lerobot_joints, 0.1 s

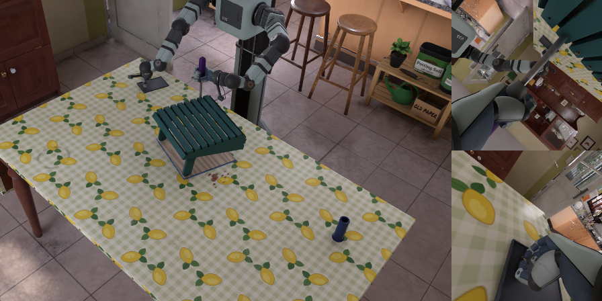R joints 78 -14 -9 30 56 -71 93, 523 -243 0, 0 -1 -100, -63 -77 1, 0, tips 15 30 90, 16 49 91, 6 36 62, -8 34 55. L joints 105 46 34 73 -55 -45 -155, 604 173 301, 76 -64 -9, 65 76 7, 0, tips 30 -53 87, 17 -30 59, 4 -29 58, -8 -27 54. Torso joints 738. Base. Camera 1823 1338 1449, -58 -44 -69, -65 75 7
{"right_j1.pos": 78.0, "right_j2.pos": -14.1, "right_j3.pos": -8.7, "right_j4.pos": 30.1, "right_j5.pos": 55.9, "right_j6.pos": -70.9, "right_j7.pos": 93.3, "right_grip.pos": 0, "right_thumb_x.pos": 14.7, "right_thumb_y.pos": 30.2, "right_thumb_z.pos": 90.1, "right_index_x.pos": 15.5, "right_index_y.pos": 48.7, "right_index_z.pos": 91.0, "right_middle_x.pos": 5.6, "right_middle_y.pos": 36.2, "right_middle_z.pos": 62.3, "right_ring_x.pos": -8.0, "right_ring_y.pos": 33.7, "right_ring_z.pos": 55.3, "left_j1.pos": 105.4, "left_j2.pos": 45.6, "left_j3.pos": 34.1, "left_j4.pos": 73.2, "left_j5.pos": -54.6, "left_j6.pos": -45.2, "left_j7.pos": -155.2, "left_grip.pos": 0, "left_thumb_x.pos": 29.6, "left_thumb_y.pos": -52.8, "left_thumb_z.pos": 86.6, "left_index_x.pos": 16.7, "left_index_y.pos": -30.2, "left_index_z.pos": 58.5, "left_middle_x.pos": 4.2, "left_middle_y.pos": -29.3, "left_middle_z.pos": 57.9, "left_ring_x.pos": -7.8, "left_ring_y.pos": -26.8, "left_ring_z.pos": 53.5, "t1.pos": 738.4, "forward.pos": 0.0, "left.pos": 0.0, "turn_left.pos": 0.0}

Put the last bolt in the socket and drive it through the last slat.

{"right_j1.pos": 77.8, "right_j2.pos": -14.1, "right_j3.pos": -9.0, "right_j4.pos": 29.8, "right_j5.pos": 55.5, "right_j6.pos": -71.1, "right_j7.pos": 93.6, "right_grip.pos": 0, "right_thumb_x.pos": 15.6, "right_thumb_y.pos": 35.3, "right_thumb_z.pos": 88.3, "right_index_x.pos": 16.5, "right_index_y.pos": 45.3, "right_index_z.pos": 89.2, "right_middle_x.pos": 5.6, "right_middle_y.pos": 36.1, "right_middle_z.pos": 59.7, "right_ring_x.pos": -8.0, "right_ring_y.pos": 33.4, "right_ring_z.pos": 52.7, "left_j1.pos": 104.7, "left_j2.pos": 45.6, "left_j3.pos": 34.3, "left_j4.pos": 72.9, "left_j5.pos": -54.8, "left_j6.pos": -45.4, "left_j7.pos": -155.5, "left_grip.pos": 0, "left_thumb_x.pos": 28.5, "left_thumb_y.pos": -53.9, "left_thumb_z.pos": 86.0, "left_index_x.pos": 17.6, "left_index_y.pos": -38.2, "left_index_z.pos": 47.6, "left_middle_x.pos": 5.2, "left_middle_y.pos": -38.3, "left_middle_z.pos": 49.9, "left_ring_x.pos": -8.0, "left_ring_y.pos": -35.6, "left_ring_z.pos": 43.5, "t1.pos": 738.1, "forward.pos": 0.1, "left.pos": 0.1, "turn_left.pos": 0.0}
